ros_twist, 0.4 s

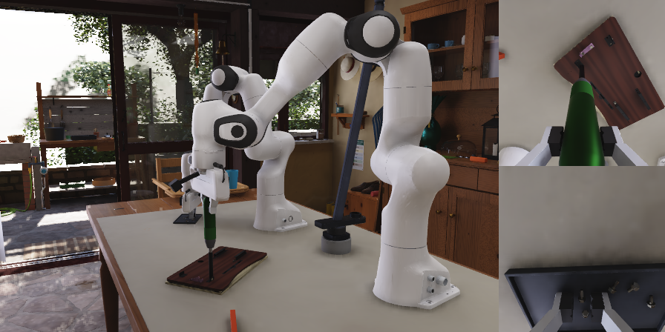R 308 -628 17, 1 0 -100, 55 84 0, 15. L 482 79 221, 2 0 -100, 1 -100 0, 33. Camera 863 1145 487, -42 -90 -14, -90 43 -1

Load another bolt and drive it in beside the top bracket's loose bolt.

right_twist: {linear: {x: 0.000, y: 0.000, z: 0.020}, angular: {x: 0.00, y: 0.00, z: 0.04}}
right_gripper: {position: 0.012}
left_twist: {linear: {x: 0.000, y: 0.000, z: 0.000}, angular: {x: 0.00, y: 0.00, z: 0.00}}
left_gripper: {position: 0.000}
